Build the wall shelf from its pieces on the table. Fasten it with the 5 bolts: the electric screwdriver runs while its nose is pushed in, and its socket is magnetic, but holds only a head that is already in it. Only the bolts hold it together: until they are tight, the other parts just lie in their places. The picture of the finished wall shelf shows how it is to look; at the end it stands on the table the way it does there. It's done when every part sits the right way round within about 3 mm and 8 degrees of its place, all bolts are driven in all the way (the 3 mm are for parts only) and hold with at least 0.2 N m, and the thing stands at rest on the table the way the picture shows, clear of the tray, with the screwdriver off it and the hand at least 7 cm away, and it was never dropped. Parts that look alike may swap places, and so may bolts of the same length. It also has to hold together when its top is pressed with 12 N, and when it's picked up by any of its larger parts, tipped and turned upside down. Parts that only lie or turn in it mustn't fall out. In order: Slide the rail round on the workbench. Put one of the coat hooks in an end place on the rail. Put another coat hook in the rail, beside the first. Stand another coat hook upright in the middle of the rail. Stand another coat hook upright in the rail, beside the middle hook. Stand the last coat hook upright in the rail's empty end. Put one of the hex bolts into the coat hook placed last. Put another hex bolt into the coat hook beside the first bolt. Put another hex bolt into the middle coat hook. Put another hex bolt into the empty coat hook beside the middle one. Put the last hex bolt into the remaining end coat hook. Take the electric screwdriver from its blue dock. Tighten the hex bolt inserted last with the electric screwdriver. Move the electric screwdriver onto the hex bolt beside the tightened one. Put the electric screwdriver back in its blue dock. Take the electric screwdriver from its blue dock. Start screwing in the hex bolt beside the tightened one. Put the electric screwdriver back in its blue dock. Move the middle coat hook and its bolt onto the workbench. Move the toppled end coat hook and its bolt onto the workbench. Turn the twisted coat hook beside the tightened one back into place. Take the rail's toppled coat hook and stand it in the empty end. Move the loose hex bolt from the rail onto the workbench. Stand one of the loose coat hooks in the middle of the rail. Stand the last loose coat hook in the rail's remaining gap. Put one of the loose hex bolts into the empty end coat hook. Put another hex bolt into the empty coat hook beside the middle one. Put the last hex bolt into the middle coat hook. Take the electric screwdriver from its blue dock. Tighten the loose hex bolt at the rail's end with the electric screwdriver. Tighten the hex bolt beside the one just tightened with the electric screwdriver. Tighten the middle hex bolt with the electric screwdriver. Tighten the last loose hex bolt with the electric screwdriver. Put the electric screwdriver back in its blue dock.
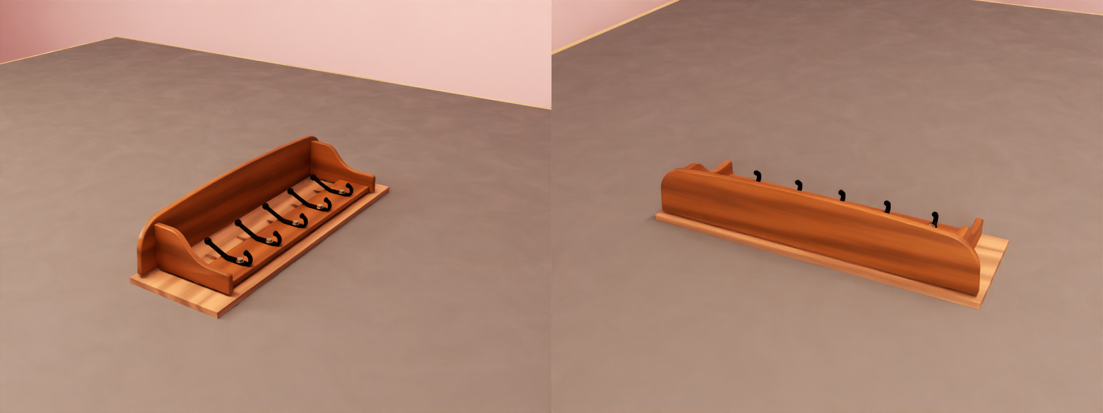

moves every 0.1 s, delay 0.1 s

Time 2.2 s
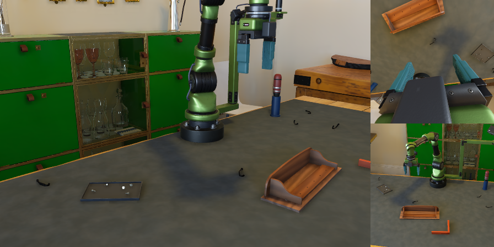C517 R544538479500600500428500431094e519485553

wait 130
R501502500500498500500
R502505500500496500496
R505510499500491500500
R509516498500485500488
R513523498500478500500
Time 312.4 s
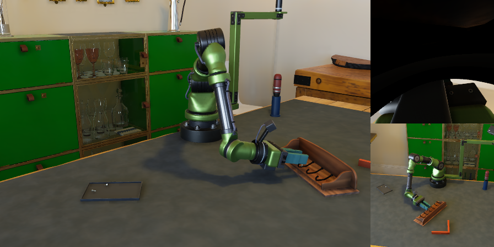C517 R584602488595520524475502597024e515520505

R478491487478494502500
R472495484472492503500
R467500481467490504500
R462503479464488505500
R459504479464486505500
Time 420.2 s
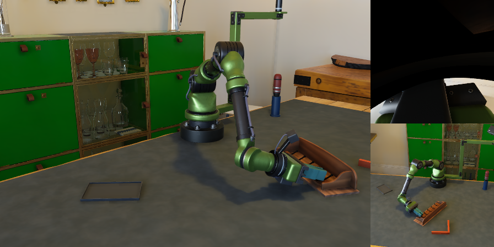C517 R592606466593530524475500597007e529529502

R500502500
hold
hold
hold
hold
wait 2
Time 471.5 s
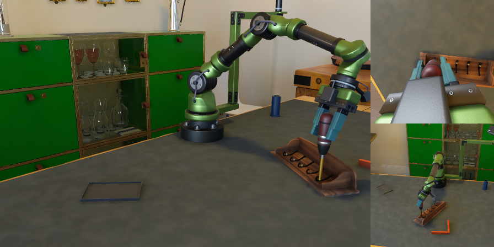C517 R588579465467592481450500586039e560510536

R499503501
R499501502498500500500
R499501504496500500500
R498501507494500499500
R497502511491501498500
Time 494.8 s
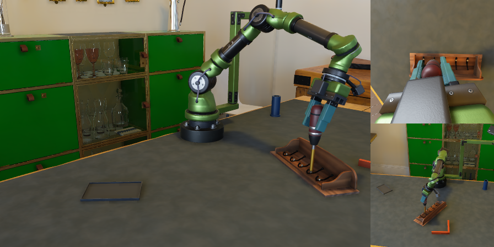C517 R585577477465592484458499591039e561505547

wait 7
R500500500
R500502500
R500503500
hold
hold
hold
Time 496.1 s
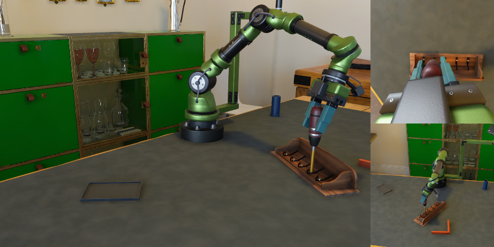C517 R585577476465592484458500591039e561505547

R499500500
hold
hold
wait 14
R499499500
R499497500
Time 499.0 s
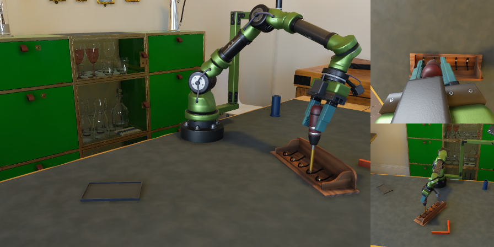C517 R585576476465592484458499591039e561505547

hold
hold
R500498500
R500497500
R500495500
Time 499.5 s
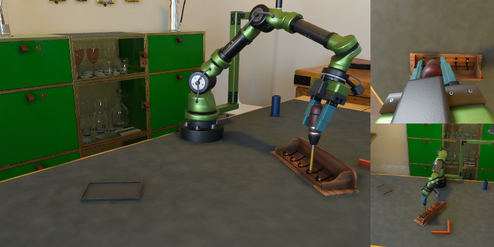C517 R585576476465592484458499591039e561504547

R500493500
R500493500
R500494500
R500495500
hold
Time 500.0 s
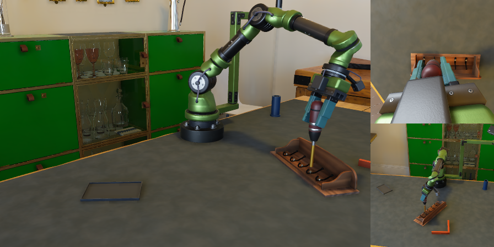C517 R585573476465592484458499591039e560504547

hold
R500499500
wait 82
R500497500
R500494500
R501489500
R501486501
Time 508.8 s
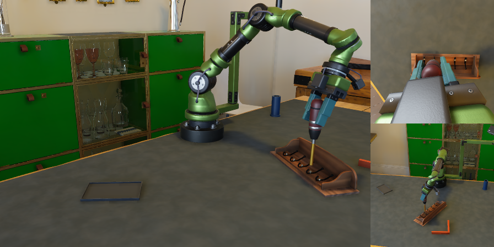C517 R585572477465592484458499591039e560504547

R502484504501497500500
R504483508503493499500
R507484513504488499500
R509487518506483499500
R512491524508478499500
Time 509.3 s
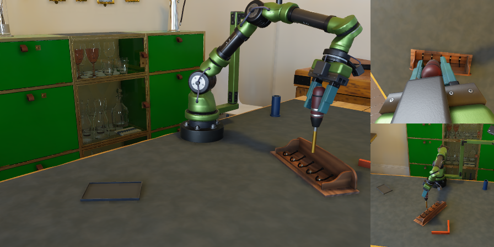C517 R586564480468593484449497586039e557500549

R515495529509474498500
R516498533510472498500
R517499535510470498500
R518499537509469497500
R517500539509469497500
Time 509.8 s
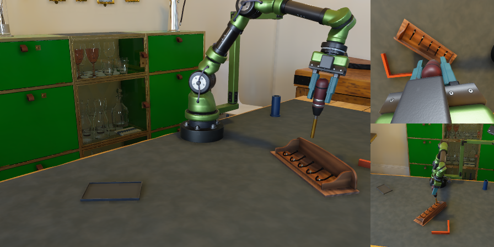C517 R594561497478597487413487548039e550494556

R517500542509469498500
R516500543508469498500
R516499545508468497500
R516499547508467496500
R514499549507467496500
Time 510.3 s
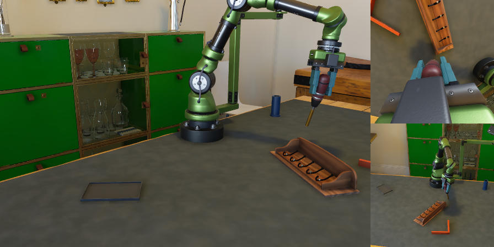C517 R603562520490599492402489487039e542489562

R513498551507466497500
R512497552507465497500
R511497554507465496500
R511497556506464495500
R509497557505464495500
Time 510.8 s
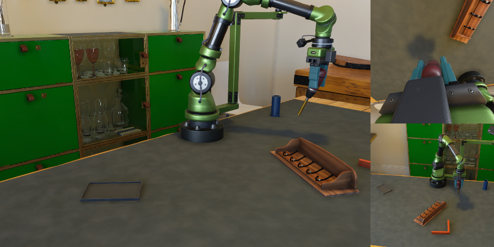C517 R610561549499600502431500428039e537486566

R506495559506463494500
R504494561506463494500
R503494561505463493500
R501494560505462493500
R498494559504462493500
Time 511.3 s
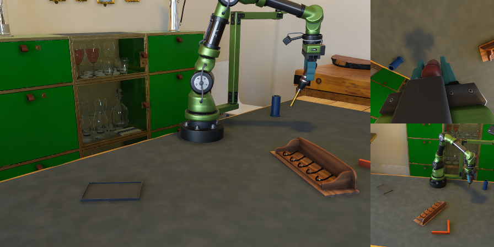C517 R613559582505599513497513401039e534485570

R496494558504463492500
R494493557505463492500
R492492556505463491500
R490493556504463491500
R488494554504463490500
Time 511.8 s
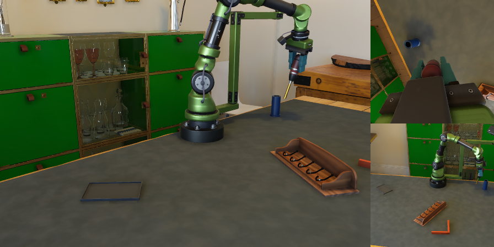C517 R610556615506596526565516426039e534485573

R486495550504464490500
R486496545504467491500e504502509
R487499537504472493500
R490501529503478494500
R493503520502484495500e508503499
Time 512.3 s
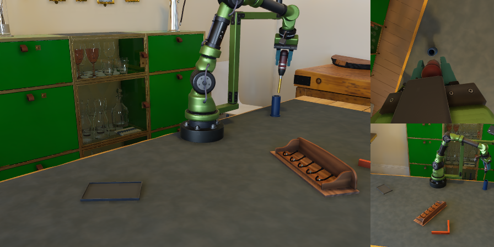C517 R602554641502593536598504482039e537487578

R495504513501489496500
R498503506501495498500
R499502502
R500501500
hold
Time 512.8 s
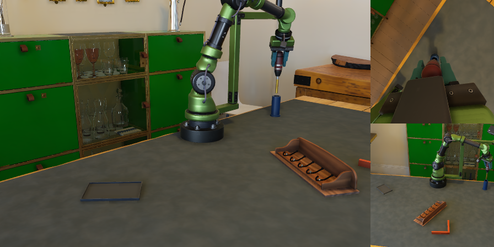C517 R600556648501592538600499500039e540487578

hold
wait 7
R500500500
R501501500
R501504499
R501508499
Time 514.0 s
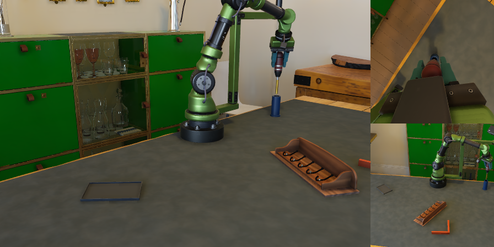C517 R600556648501592538600499500039e540488578

R500513500
R500517500
R500521500
R500523500
R500524500
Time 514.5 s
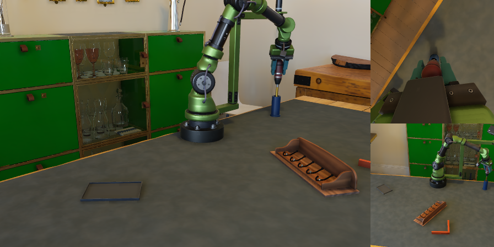C517 R600566648501592538600499500039e542489578

R500523499
R500520499
R500516500
R500513500
R499510500
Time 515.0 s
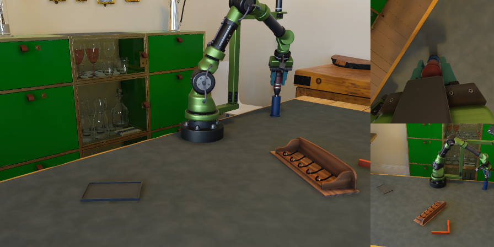C517 R600578648501592538600499500039e547491578

R500506500
R500504500
hold
hold
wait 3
Re506502493
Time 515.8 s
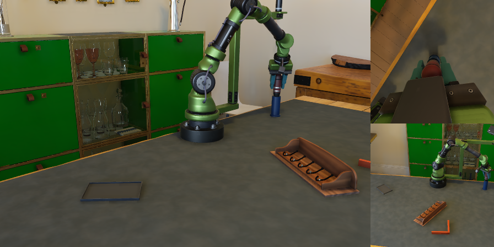C517 R600581648501592538600499500039e549492579

hold
hold
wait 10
R500500500500500500523
hold
hold
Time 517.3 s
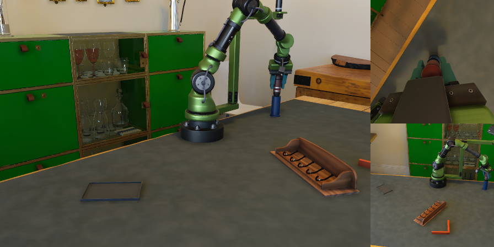C517 R600581648501592538600499500039e550492577

hold
hold
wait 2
R500499499
R500496498
R500491498
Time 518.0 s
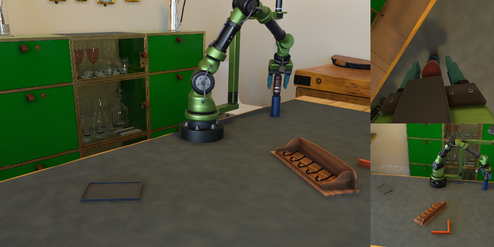C517 R600581647501592538600499500062e550492577

R500486497
R500481495
R500477494
R499475494
R500474494
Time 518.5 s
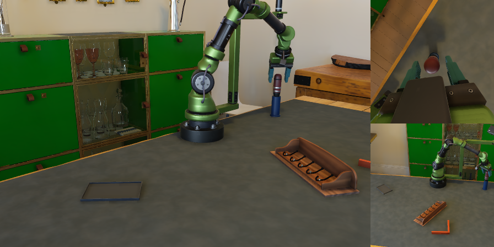C517 R600572645501592538600499500062e545490575

R500476494
R500481495
R500486496
R500491498
R500495499
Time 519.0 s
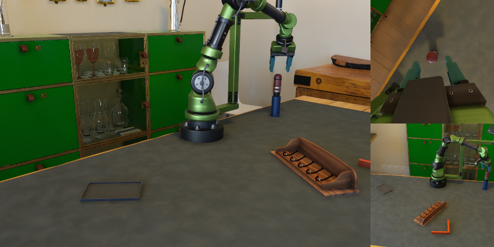C517 R600560642501592538600499500062e540487574

hold
hold
R500500500
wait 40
R501499497500501500500
R503499493500503500500
R507499487500507501500
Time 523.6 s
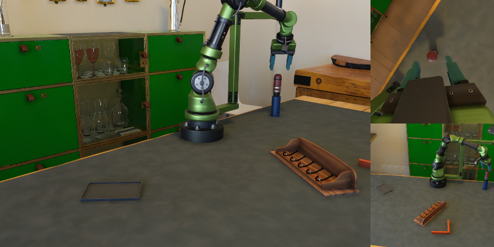C517 R600559641501592538600499499062e539487574

R510500480499510502500
R512500472498514503500
R515501465498517504497
R516502460499519504507
R516504456499521504504
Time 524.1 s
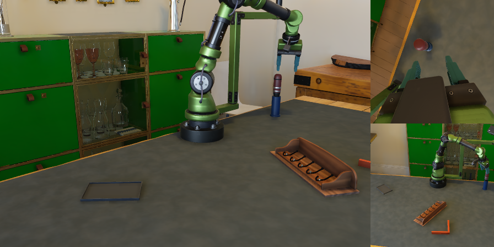C517 R606559629505593536597503477062e537486572

R514505453498521504500
R513507453498520504490
R511508453498519504500
R509509453498519504490
R508509452499519504500
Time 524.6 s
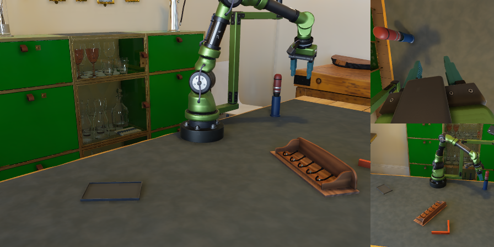C517 R614562603511595530581509442052e535486568

R506509451499519504497
R504509452499518504500
R503510453498518503496
R502511452498518503500
R501511452499518504497
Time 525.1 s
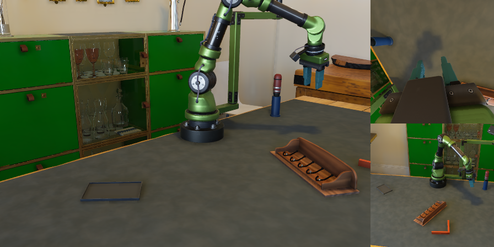C517 R618567576514596523554512417042e536486564

R499510452499517504500
R497509452498517503497
R496509452498518503500
R495510453499518503497
R494512453499517503500
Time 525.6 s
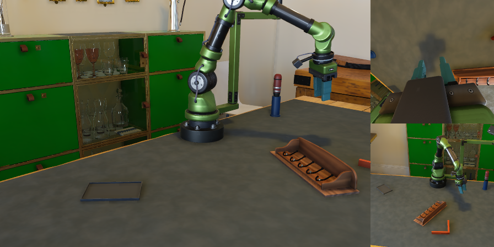C517 R617573549514598516521513403036e539488558

R493512453499517503497
R491512454499517504500
R489512454499517504500
R488512454498517503500
R487513455498517503496
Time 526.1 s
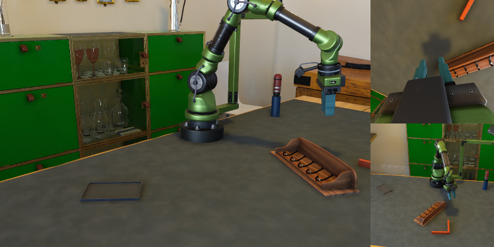C517 R613579526512599511491512401030e543492551

R485513455499517503500
R484513456499517504500
R483514457499518504500
R482515457498518504500
R481516458498517503500
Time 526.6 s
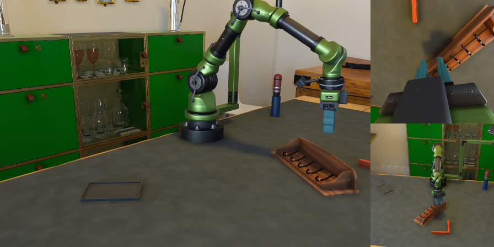C517 R605587498507600505455508411026e547497542

R480517459499517503500
R481517463499516503500
R482517468498515503500
R485515474498512503500
R488512480499509502500
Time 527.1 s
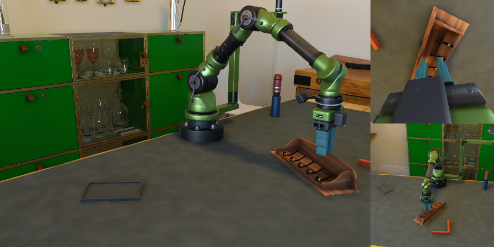C517 R594596476502600501429502430026e551505532

R492508487500506501500
R495505492500503501500
R498502497
hold
R500500500
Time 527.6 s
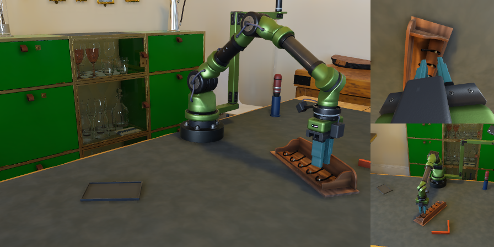C517 R590600470499600501422500437026e552509528

hold
hold
R500500500500501500500
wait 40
R500498500
R500495500
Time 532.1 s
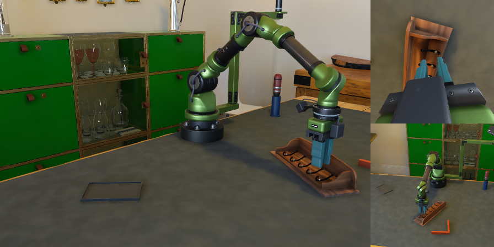C517 R590600470499600501422500438026e552509528

R502490499498499500500
R506485498496499500500
R511479496494499501500
R516473494492498502500
R521470494488497501500
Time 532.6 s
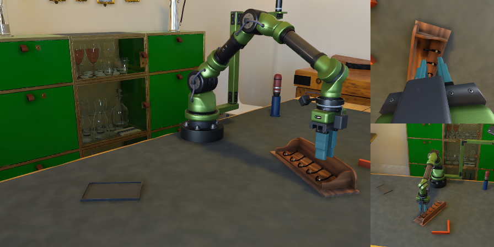C517 R593593469499600495423496437026e552507531

R527468493485496500505
R533468494484495500500
R537470495483495499504
R540473497483494497500
R542476500484493495507e513501518
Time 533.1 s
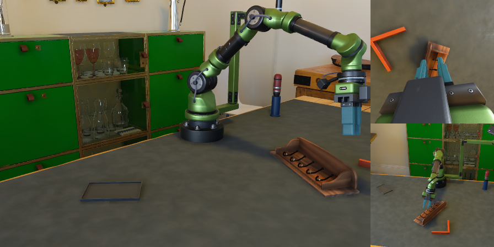C517 R609576466501595468427478435026e557505540

R543478503485492494500
R543479507486491493506
R542481510488490492500
R542482514489490491500
R541482517490490491500
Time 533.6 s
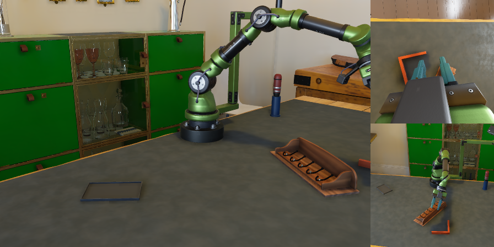C517 R633564469519581445435468431036e562505549

R540483521492489491505
R539484524493488491500
R538485527494488491503
R535486530495488491500
R533487533496488491500
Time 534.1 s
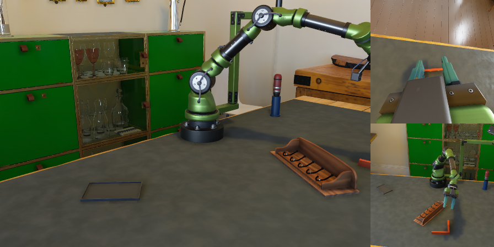C517 R655555481544567440445468423044e564504556

R530488535497487492500
R528489537498486492504
R525489540499487492500
R523489542500487493500
R521491543500486494500
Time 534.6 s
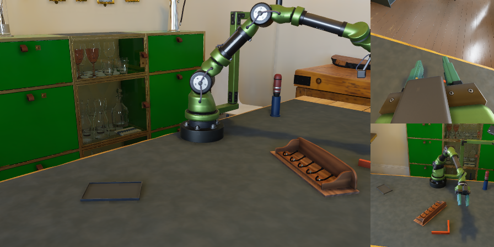C517 R671548502567555451460472413048e562501561

R518491544501486495505
R514492546501486496500
R512493546501486496500
R509495546502486496500
R506495546502487497504
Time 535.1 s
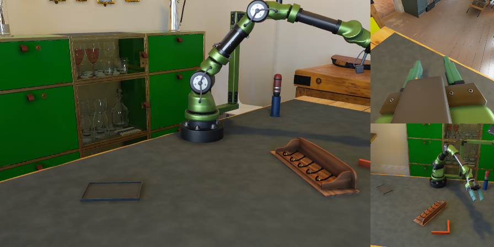C517 R680543527583549472482476405053e559498561

R504495548502486498500
R501496549503486499500
R497497548503486500500
R495497548502486500504
R492498547502486501500
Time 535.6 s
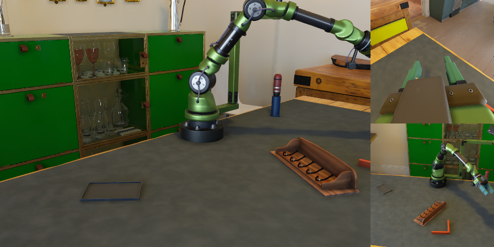C517 R681541554588547497507480402057e554496558

R489499547502486502500
R486500546502487503500
R484501545502487503505
R482501544501486503500
R480503544501486504500
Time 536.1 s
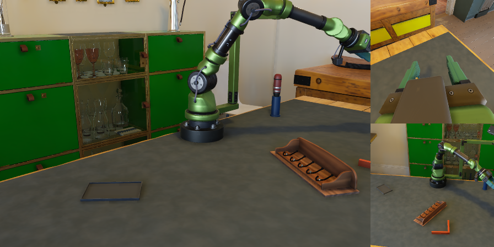C517 R674540580584549521533484407066e551495553

R476503543501487505500
R473503540500488506500
R471504538499488507500
R469505537499488507505
R466506535499488507500
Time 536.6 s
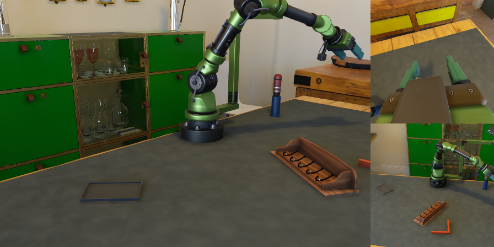C517 R659542603571557540556489418066e547493551

R465507532498488508500
R463508529496488508500
R461508527496489508500
R460509525495490508497
R459510523494490509500
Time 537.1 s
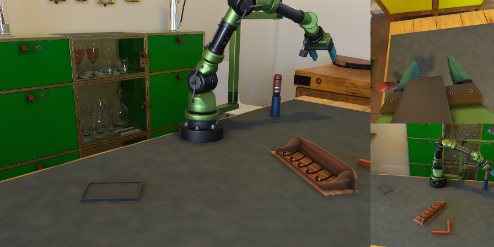C517 R639546620552569551574494433071e542491553

R458512519493490509500
R457514515493491508500
R457516512492492508500
R458519510490492508500
R460521507490493507500
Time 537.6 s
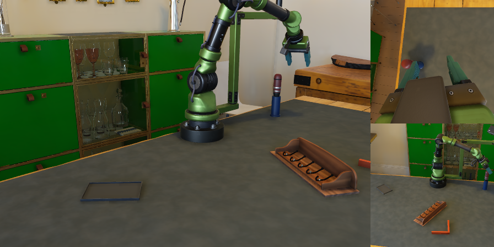C517 R615553629532582548585498447068e535487558

R464521507491494506500
R472522508492495506500
R480524510494496505500
R488524513496498503500
R496523516497499501500
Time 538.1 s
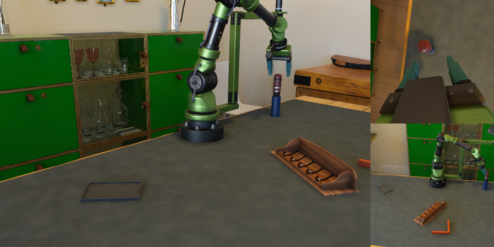C517 R598564633518591537590500456068e533485564

R503521517
R507519517
R507516514
R506512511500500500500
R504508507
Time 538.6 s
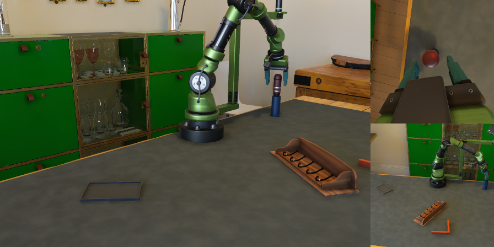C517 R598577643516593534591500458068e546490568

R502504505
R501502502
hold
R500500500
hold
